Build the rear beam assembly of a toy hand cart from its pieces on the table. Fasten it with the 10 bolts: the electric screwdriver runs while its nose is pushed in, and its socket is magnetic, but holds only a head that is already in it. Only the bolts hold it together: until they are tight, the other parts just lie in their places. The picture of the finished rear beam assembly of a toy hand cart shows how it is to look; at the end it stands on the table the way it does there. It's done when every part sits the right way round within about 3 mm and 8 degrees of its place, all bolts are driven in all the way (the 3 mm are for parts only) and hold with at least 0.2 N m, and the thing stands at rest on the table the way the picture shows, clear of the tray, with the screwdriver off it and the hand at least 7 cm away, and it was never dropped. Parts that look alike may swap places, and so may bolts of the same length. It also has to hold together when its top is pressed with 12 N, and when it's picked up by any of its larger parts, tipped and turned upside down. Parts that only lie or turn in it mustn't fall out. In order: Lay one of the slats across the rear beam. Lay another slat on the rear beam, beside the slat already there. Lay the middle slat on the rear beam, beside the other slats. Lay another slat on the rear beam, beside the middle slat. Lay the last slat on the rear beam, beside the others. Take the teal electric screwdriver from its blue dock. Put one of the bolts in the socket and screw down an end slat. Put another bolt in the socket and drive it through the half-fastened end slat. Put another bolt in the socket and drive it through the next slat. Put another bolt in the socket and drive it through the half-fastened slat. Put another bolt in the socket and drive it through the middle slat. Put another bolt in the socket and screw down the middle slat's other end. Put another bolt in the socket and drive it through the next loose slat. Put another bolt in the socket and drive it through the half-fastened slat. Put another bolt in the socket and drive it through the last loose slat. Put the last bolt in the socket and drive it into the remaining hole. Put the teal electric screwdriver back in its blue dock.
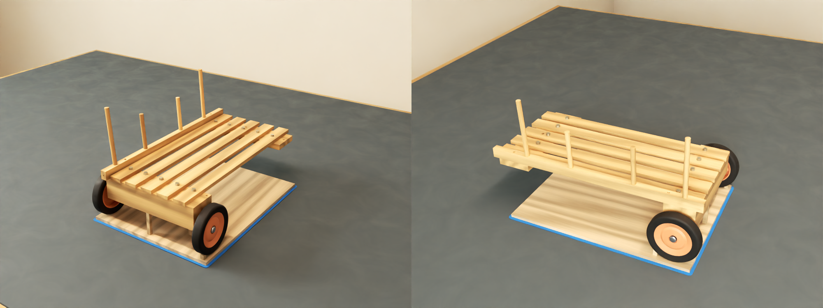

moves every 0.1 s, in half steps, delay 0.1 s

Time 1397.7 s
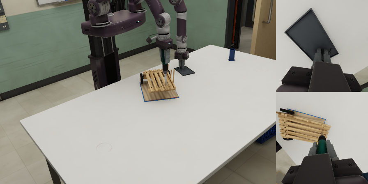C528 R528638595502600501550500413031e491526619 L567697700500600500410500544010e558570703

hold
R497498503
hold
hold
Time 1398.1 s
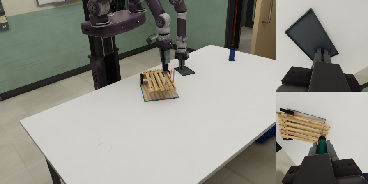C528 R528639595502600501550500413031e491526619 L567697700500600500410500544010e558570703

hold
hold
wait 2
R498500501
R498504501
